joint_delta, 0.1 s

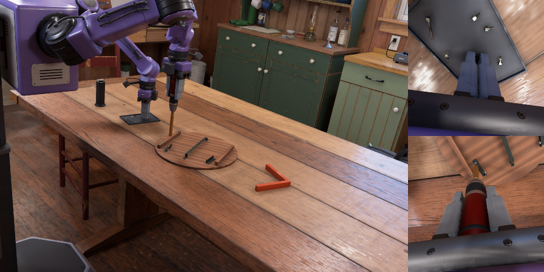R joints 131 43 44 113 -45 -79 -113, 465 -197 212, 0 0 -100, 15 -99 0, 31. L joints 96 13 46 75 -53 -60 19, 543 96 17, 0 0 -100, 76 65 0, 6. Torso joints 758. Base. Camera -372 -1288 639, 62 68 -38, 76 -63 12

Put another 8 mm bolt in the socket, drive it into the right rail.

R502500500501501499501469 L500497496500496503504515 B500500500
